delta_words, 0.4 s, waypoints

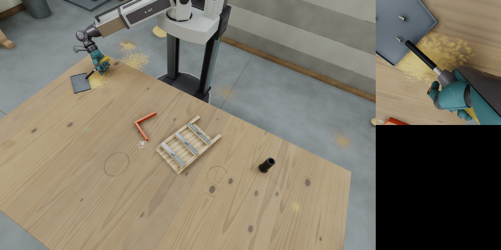R -442 890 928, 60 10 -80, 7 98 18, 0, tips 36 64 102, 19 31 74, 5 29 74, -9 26 68, -20 27 67. Base. Camera 943, 6 84 54, 100 -7 0

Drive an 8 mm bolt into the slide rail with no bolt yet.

R down 3 near 10 ccw 1t498501500i500499492m500500500r500501492l502500484 B500500500
